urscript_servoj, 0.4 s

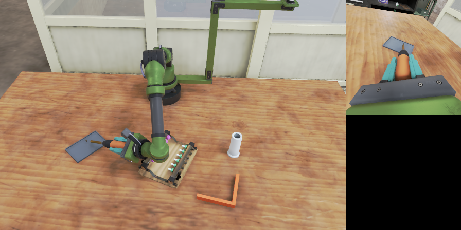R joints 1 56 8 75 -97 123 -105, 424 -142 93, -45 -79 -41, -87 29 40, 32. Camera 1109 109 884, -74 -4 -68, -6 100 0
servoj([0.0221, 0.9803, 0.1344, 1.3167, -1.7008, 2.1412, -1.8335])
rq_move(168)

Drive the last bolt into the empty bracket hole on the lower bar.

servoj([0.0206, 0.9995, 0.1300, 1.3118, -1.7008, 2.1386, -1.8251])
rq_move(215)
